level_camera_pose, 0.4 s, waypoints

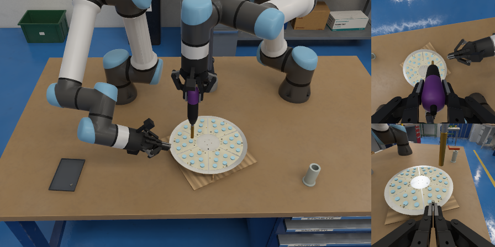R -74 881 776, 83 51 22, 26 0 -97, 2. L 27 651 785, -1 100 0, -99 -1 13, 35. Camera 1034, 0 70 71, 100 0 0
R482720444583551522526500403002 L507663446499600500401499513035

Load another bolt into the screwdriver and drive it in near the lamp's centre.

R499717444584529546549500413000 L507662446499600500401499512025
